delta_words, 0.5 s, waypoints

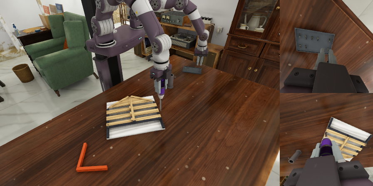R 80 446 583, 3 100 0, -74 3 -67, 35. L 446 588 1076, 6 100 3, 93 -5 -37, 14. Base. Camera 1423, -3 63 78, 100 5 0

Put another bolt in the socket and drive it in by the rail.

R left 3 down 19 near 6 tipnear 1 tipleft 1 close 35 L right 23 down 34 away 32 tipaway 7 ccw 1
